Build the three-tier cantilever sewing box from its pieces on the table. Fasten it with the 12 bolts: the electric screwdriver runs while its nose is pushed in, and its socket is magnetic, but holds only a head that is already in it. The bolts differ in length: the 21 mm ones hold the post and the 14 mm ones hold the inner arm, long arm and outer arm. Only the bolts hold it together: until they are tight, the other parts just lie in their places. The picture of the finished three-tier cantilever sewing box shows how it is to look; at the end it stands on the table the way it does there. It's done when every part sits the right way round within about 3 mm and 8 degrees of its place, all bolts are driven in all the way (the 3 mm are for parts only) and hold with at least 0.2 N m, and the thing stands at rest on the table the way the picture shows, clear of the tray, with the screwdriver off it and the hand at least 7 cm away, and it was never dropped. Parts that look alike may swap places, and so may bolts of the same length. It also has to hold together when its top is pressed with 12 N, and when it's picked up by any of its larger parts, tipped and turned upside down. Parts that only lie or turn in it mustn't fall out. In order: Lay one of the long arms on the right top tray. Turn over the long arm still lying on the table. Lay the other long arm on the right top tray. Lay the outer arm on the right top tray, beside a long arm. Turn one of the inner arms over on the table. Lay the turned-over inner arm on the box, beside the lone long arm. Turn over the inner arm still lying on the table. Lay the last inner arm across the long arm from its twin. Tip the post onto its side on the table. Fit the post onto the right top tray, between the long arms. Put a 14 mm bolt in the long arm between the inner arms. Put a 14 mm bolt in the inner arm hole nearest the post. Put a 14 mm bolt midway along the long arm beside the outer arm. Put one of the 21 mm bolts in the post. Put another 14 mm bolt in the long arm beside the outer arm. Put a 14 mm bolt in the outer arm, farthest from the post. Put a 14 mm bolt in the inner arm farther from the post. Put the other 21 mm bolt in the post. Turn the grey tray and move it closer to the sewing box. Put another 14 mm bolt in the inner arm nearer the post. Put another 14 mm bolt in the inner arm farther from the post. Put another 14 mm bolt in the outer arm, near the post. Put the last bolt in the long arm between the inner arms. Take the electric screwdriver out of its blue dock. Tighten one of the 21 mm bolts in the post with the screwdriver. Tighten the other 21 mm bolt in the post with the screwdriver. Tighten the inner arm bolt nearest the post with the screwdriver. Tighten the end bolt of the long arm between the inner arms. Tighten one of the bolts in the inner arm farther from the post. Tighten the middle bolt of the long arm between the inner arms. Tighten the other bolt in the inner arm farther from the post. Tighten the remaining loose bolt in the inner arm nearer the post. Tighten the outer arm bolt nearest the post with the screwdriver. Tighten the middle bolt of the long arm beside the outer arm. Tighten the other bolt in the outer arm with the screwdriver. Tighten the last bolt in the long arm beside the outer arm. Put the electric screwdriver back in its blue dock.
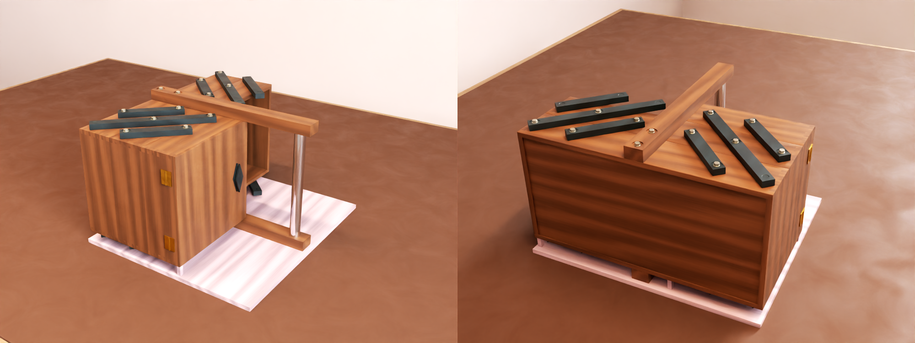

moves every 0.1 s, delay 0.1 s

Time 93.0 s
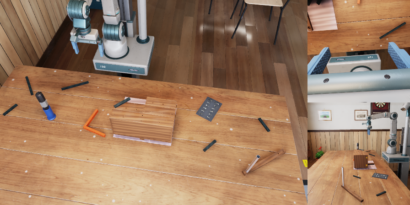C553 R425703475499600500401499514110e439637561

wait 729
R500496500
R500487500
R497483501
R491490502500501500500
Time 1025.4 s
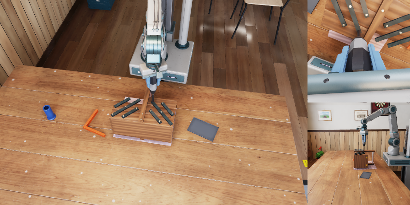C553 R500717439499600500407499464034e501625521

hold
hold
hold
hold
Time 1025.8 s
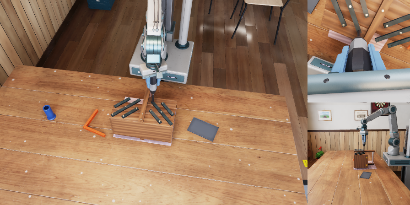C553 R500717439499600500407499464034e501625521

hold
hold
hold
hold
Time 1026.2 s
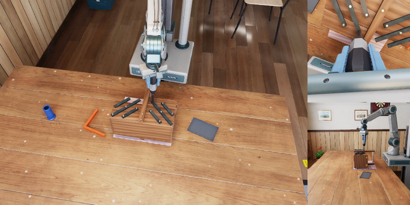C553 R500717439499600500407499464034e501625521

R500504500
hold
hold
hold
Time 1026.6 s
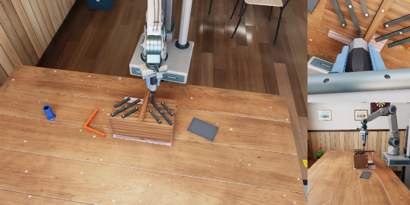C553 R500717439499600500407499464034e501625520

hold
hold
hold
R500504500
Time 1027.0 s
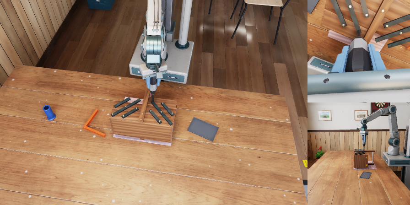C553 R500717439499600500407499464034e501625520

hold
hold
hold
R500504500
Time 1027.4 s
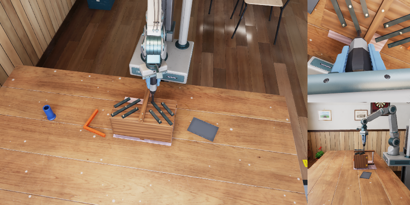C553 R500718439499600500407499464034e501625520

hold
hold
R500504500
hold
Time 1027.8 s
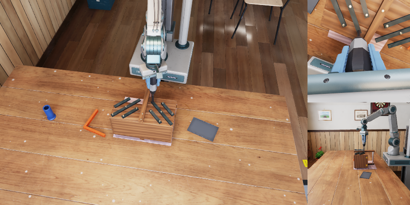C553 R500718439499600500407499464034e501625520

hold
hold
hold
hold
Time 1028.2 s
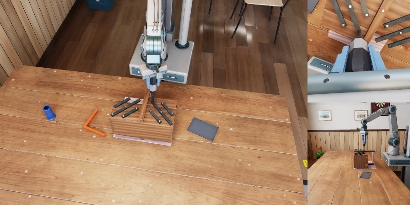C553 R500718439499600500407499464034e501625520

R500501500
R500494500
R503488499
R508485498
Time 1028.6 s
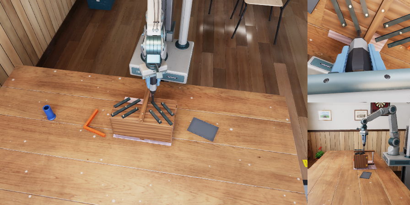C553 R500717439499600500407499464034e501625521

R515485496
R521491493
R524497491
R523499491
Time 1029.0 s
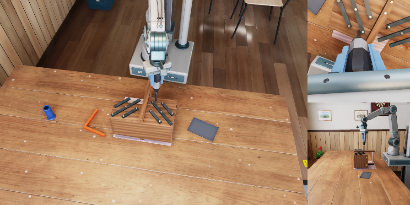C553 R505712437499600500407499464034e501625521

R518501494
R512502496
R507502498
hold
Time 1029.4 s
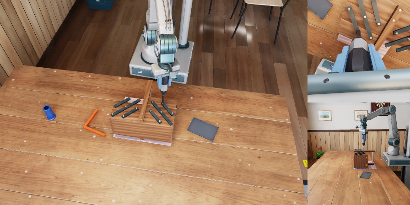C553 R513713435499600500407499464034e503626518

hold
R500499500
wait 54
R500499501
R498500504
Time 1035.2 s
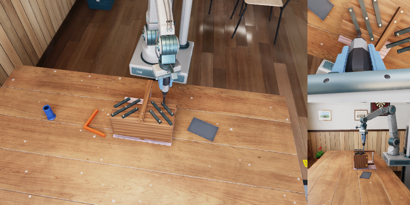C553 R513713434499600500407499464034e503626517

R497500508
R496501508
R498502505
R499503502
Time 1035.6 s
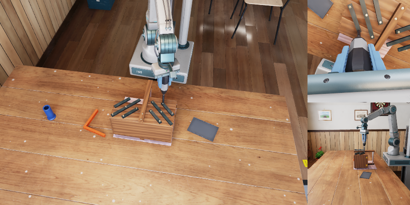C553 R512714437499600500407499464034e503626519

hold
R500500500
R501501500
hold
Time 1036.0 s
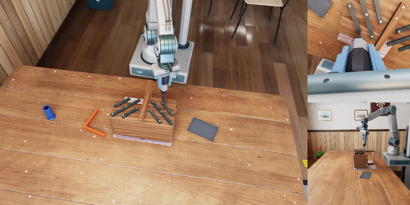C553 R512715437499600500407499464034e502626519

R501500500
hold
hold
hold
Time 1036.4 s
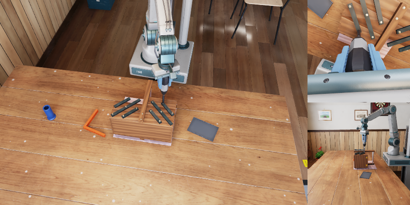C553 R513715437499600500407499464034e503626519

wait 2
R500500500
hold
R500501500
R500502500
R500503500
R500503500
R500503500
R500504500
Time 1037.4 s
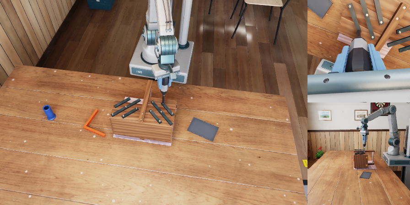C553 R513716437499600500407499464034e503626519

hold
hold
hold
R500503500
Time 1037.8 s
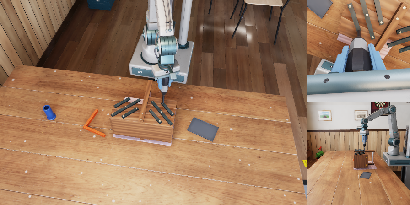C553 R513716437499600500407499464034e503626518

hold
hold
hold
R500503500
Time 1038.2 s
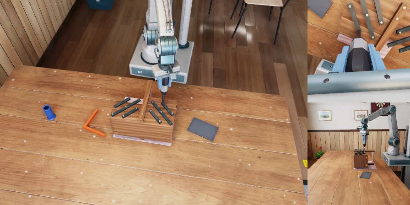C553 R513716437499600500407499464034e503626518

hold
hold
hold
R500503500
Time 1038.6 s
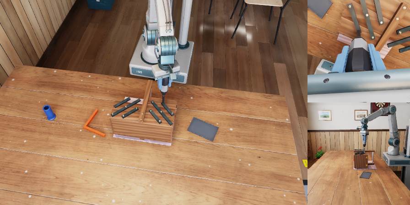C553 R513716437499600500407499464034e503626518

hold
hold
R500503500
hold
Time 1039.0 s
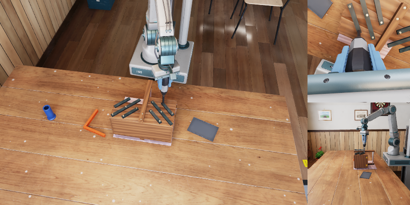C553 R513717437499600500407499464034e503626518

hold
R500503500
hold
hold
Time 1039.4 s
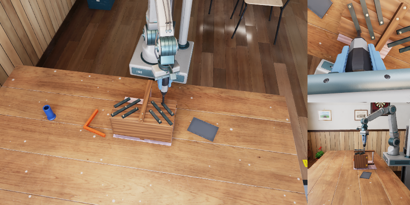C553 R513717437499600500407499464034e503626518

R500503500
hold
R500503500
hold
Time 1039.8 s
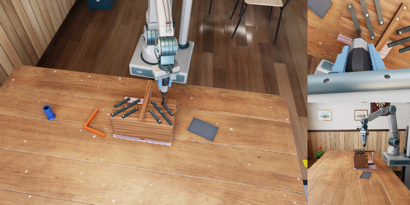C553 R513717437499600500407499464034e503626518

R500503500
hold
R500504500
hold
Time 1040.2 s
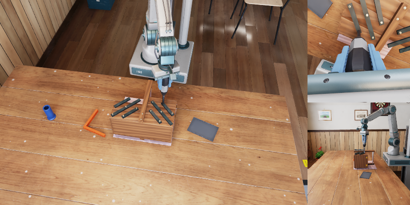C553 R513717437499600500407499464034e503626518

hold
hold
hold
hold
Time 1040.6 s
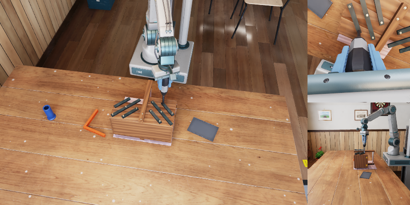C553 R513717437499600500407499464034e503626518

hold
hold
R500503500
hold
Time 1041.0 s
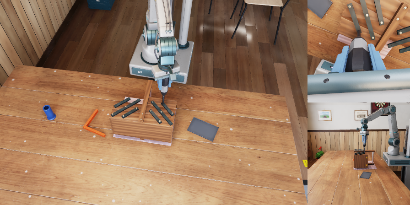C553 R513717437499600500407499464034e503626518

hold
R500504500
hold
hold
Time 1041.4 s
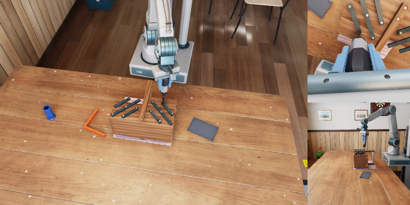C553 R513717437499600500407499464034e503626518

hold
hold
hold
hold
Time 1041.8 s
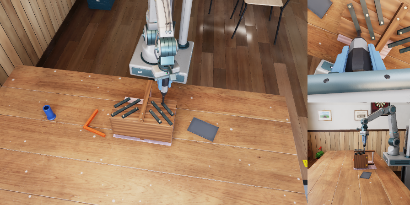C553 R513717437499600500407499464034e503626518

hold
R500504500
hold
hold
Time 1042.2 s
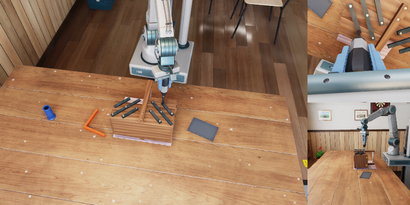C553 R513718437499600500407499463034e503626518

R500504500
hold
hold
hold
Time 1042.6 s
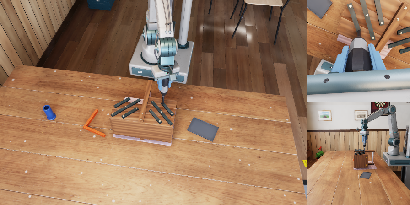C553 R513718437499600500407499464034e503626518

hold
hold
hold
hold
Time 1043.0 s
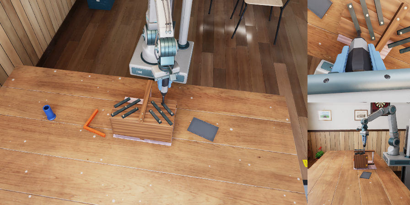C553 R513718437499600500407499464034e503626518

R500502500
R500495500
R500488497
R498485489
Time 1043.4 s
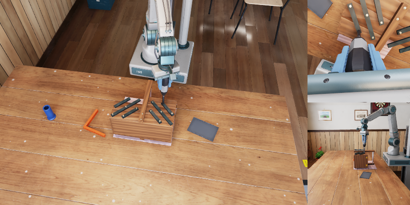C553 R513717437499600500407499464034e503626518

R496483479
R494491474
R495498473
R496502479
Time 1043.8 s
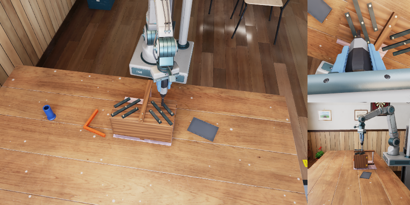C553 R511712428499600500407499464034e503627514

R497503487
R498502494
hold
hold
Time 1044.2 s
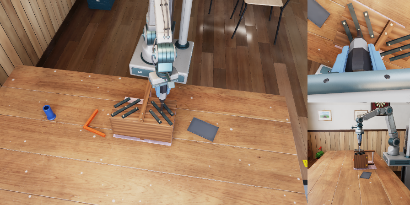C553 R510713423499600500407499464034e503629507

hold
hold
hold
hold
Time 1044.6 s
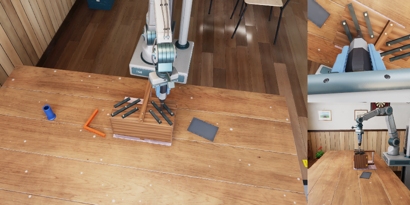C553 R510713423499600500407499464034e503628507

hold
hold
hold
hold
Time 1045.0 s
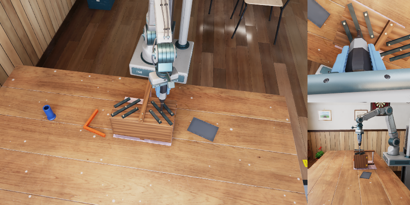C553 R510713423499600500407499464034e503628507

hold
hold
hold
hold
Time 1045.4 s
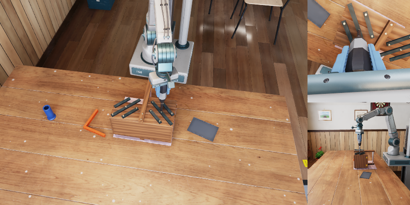C553 R510713423499600500407499464034e503628507

hold
hold
hold
hold
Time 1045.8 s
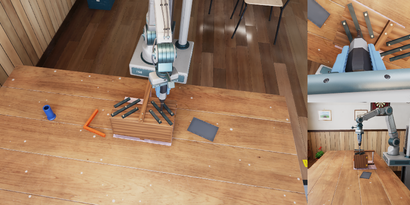C553 R510713423499600500407499464034e503628507

hold
hold
hold
hold
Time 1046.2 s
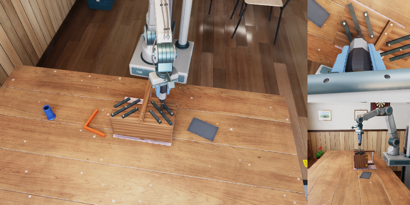C553 R510713423499600500407499464034e503628507

hold
hold
hold
hold
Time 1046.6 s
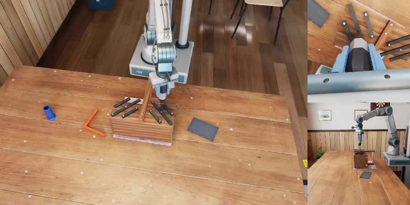C553 R510713423499600500407499464034e503628507

hold
hold
hold
hold
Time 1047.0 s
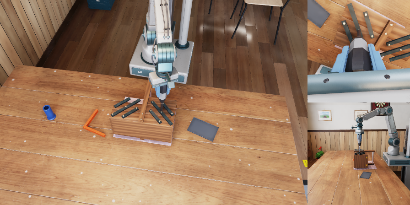C553 R510713423499600500407499464034e503628507

hold
hold
hold
hold
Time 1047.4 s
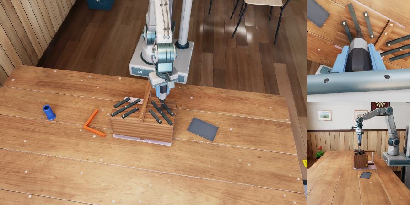C553 R510713423499600500407499464034e503628507

hold
hold
hold
hold
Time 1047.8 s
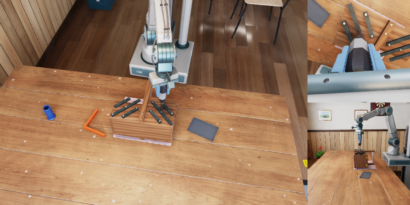C553 R510713423499600500407499464034e503628507

hold
hold
hold
hold
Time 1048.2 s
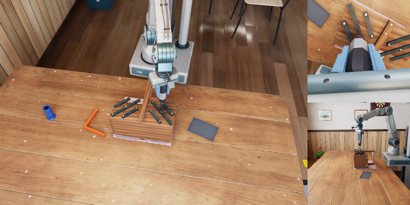C553 R510713423499600500407499464034e503628507

hold
hold
hold
hold
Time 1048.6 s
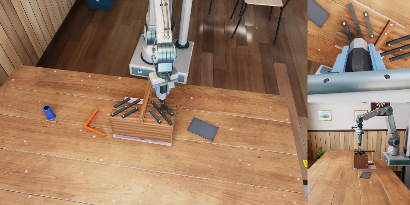C553 R510713423499600500407499464034e503628507

hold
hold
hold
hold
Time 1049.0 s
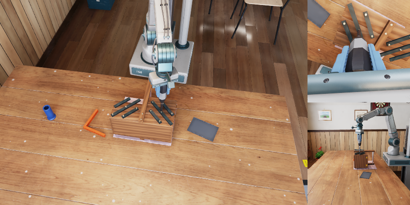C553 R510713423499600500407499464034e503628507

hold
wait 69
R500500500
R500501500
R500502500
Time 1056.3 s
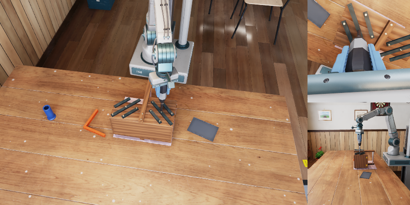C553 R510714423499600500407499464034e503629507

R500502500
hold
R500501501
hold
